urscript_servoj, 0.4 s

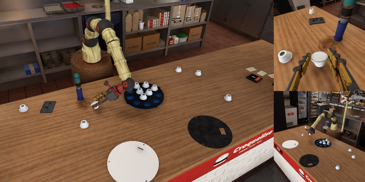R joints -1 38 28 64 -40 86 -39, 622 -166 71, -43 -65 -63, -83 55 0, 54. Torso joints 83. Base. Camera 1670 -444 988, -69 39 -61, 47 88 3
servoj([-0.0193, 0.6694, 0.4801, 1.1155, -0.7027, 1.5017, -0.6812])
rq_move(152)
set_torso([0.083])
set_base([0.000, 0.000, 0.0000])

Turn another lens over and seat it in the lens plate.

servoj([0.0216, 0.5377, 0.4779, 1.1592, -0.3804, 1.2601, -0.7754])
rq_move(166)
set_base([0.000, 0.000, 0.0001])
